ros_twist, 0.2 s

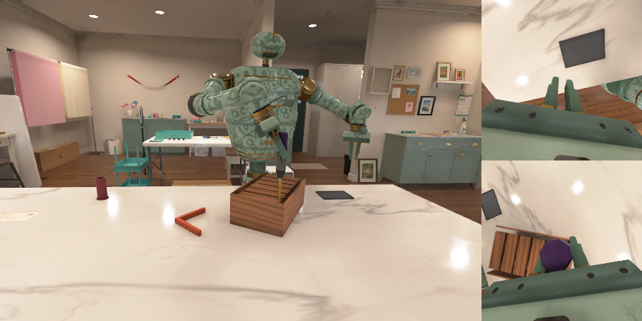R 612 -165 270, 19 46 -87, 93 -37 0, 30. L 379 330 188, 0 -1 -100, -64 -77 1, 13. Base. Camera 1278 -523 417, -93 30 -23, 31 95 2

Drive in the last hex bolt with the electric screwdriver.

right_twist: {linear: {x: -0.003, y: 0.002, z: -0.008}, angular: {x: 0.00, y: 0.00, z: 0.00}}
right_gripper: {position: 0.000}
left_twist: {linear: {x: 0.000, y: 0.000, z: 0.000}, angular: {x: 0.00, y: 0.00, z: 0.00}}
left_gripper: {position: 0.013}
cmd_vel: {linear: {x: 0.000, y: 0.000}, angular: {z: 0.00}}
